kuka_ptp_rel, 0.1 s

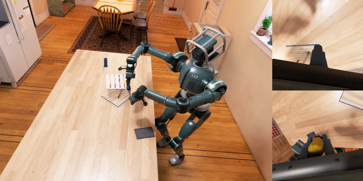R joints 103 53 -96 96 -76 69 -102, 530 -196 274, 25 36 -90, -52 -74 -43, 27. L joints 89 4 -97 69 -84 61 -21, 525 -113 164, 10 -38 -92, 99 10 6, 0. Torso joints 379. Base. Camera 1070 781 1180, -41 -65 -64, -88 47 9

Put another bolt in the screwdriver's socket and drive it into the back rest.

R: GRIP(14.5)
L: PTP_REL {A1 -0.07, A2 -0.04, A3 -0.01, A4 -0.10, A5 -0.02, A6 -0.03, A7 -0.06}
